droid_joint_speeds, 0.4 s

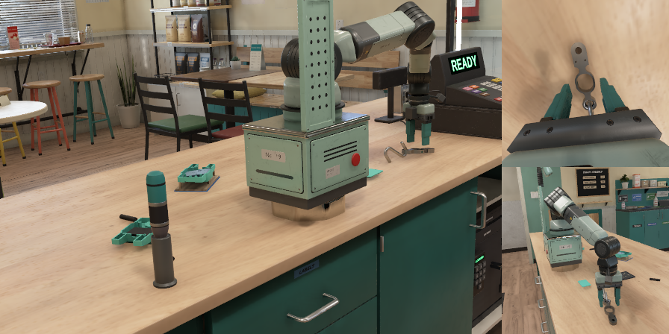R joints 105 75 40 66 -49 55 -137, 50 -641 54, 0 0 -100, -98 21 0, 54. Camera -1038 1251 552, 68 -69 -26, -72 -69 -5

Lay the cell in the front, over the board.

[-0.01, 0.03, -0.01, -0.02, 0.00, -0.02, 0.00, 0.43]
